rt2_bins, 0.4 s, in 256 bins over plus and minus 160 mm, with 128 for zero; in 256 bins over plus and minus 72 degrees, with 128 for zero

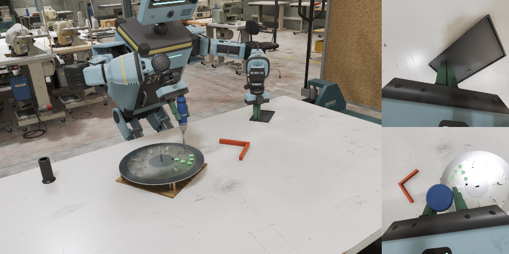R 580 -274 191, 50 0 -87, 0 -100 0, 34. L 525 246 15, 1 0 -100, 51 86 0, 2. Base. Camera 1489 -1026 645, -69 60 -39, 67 74 -6

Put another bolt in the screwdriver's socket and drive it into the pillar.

0 129 128 129 128 128 128 255 128 128 129 128 128 128 255 128 128 128
